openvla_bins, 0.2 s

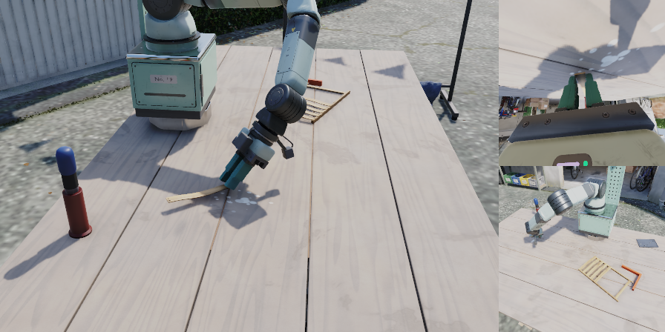R -48 34 1179, -59 79 16, 48 50 -72, 18. Camera 634, 0 -88 -48

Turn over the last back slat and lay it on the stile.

130 122 128 144 105 131 35
